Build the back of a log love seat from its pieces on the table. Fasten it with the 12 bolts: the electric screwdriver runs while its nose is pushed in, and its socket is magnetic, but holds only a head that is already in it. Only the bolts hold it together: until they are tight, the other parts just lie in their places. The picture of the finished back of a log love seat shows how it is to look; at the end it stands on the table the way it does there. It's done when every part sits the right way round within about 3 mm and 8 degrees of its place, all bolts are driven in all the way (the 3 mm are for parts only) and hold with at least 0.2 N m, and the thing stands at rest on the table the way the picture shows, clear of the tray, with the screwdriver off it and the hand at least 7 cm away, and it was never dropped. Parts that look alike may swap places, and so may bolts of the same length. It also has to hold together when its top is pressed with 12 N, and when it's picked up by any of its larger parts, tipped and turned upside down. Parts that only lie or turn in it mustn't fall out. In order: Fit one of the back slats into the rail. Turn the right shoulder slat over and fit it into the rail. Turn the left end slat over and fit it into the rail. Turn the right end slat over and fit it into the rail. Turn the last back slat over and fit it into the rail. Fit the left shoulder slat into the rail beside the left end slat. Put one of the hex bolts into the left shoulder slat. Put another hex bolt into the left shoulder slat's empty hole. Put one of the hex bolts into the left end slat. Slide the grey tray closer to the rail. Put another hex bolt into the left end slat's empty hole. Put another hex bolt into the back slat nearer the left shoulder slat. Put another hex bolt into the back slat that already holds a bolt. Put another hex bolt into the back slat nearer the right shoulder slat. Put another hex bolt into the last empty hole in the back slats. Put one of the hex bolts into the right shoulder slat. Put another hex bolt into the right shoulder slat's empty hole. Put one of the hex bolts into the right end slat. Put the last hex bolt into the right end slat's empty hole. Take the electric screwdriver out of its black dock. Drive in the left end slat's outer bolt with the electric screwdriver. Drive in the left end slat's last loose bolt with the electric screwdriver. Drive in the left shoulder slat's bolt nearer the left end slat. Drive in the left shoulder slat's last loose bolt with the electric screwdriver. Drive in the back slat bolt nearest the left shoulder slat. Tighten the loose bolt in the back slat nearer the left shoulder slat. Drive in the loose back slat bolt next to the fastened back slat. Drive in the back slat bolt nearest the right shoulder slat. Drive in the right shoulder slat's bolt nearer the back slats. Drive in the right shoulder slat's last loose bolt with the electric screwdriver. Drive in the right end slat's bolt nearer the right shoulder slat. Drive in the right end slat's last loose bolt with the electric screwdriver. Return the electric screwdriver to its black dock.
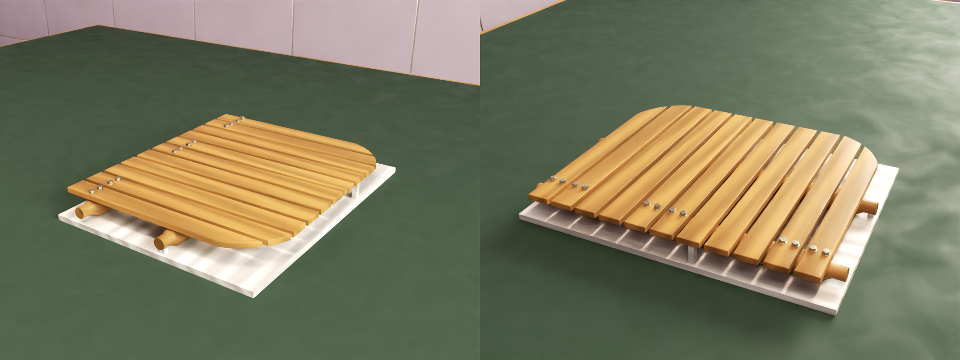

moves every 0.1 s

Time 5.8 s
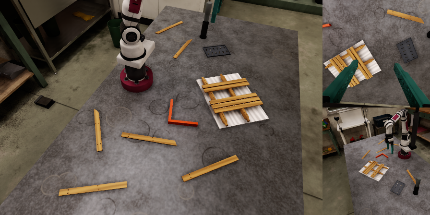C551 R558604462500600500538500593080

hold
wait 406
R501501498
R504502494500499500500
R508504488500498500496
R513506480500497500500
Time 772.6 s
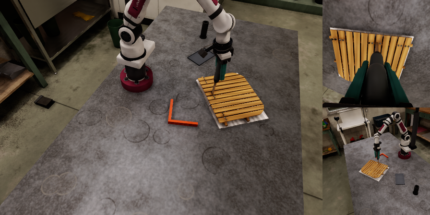C551 R564645413518598504476501597035

hold
hold
hold
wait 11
R501501500500500501500
R503499501499500502500
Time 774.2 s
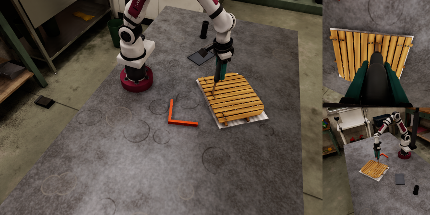C551 R564644413517598504477500597035

R505500502499500504500
R507500502499500504500
R508501502499500504500
R508501502499500504500
R508501502499501504500
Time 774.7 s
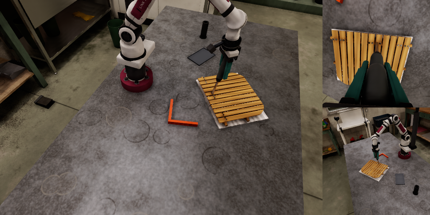C551 R567644414505600500477501597035

R508502502499501504500
R508502502500500503500
R508502502500500503500
R509502502499500503500
R509502502499500503500
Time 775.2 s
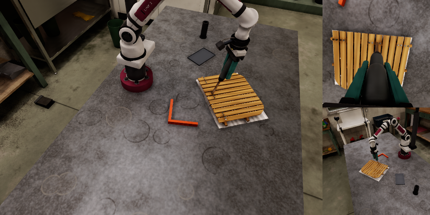C551 R571645415494600497478501597035

R508503502500500503500
R508503502499500504500
R508503502499500504500
R507503502500500503500
R507503501500500503500
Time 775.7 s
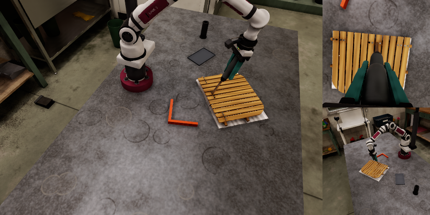C551 R574646416482598495478501597035

R506504501500500503500
R505503501500500502500
R504502501500500501500
R502501500500500500500
R501498500
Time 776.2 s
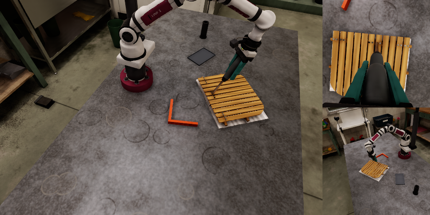C551 R576647416476597494478501597035

R500494500500500499500
R500490500
R499485499501500499500
R497484498501500498500
R494488497501500495500
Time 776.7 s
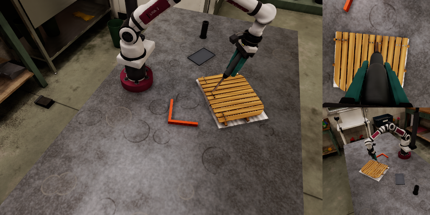C551 R575641416480598495478501597035

R491491496502500491500
R487492494503499487500
R485491492504500485500
R485489491504500485500
R486489491504500486500
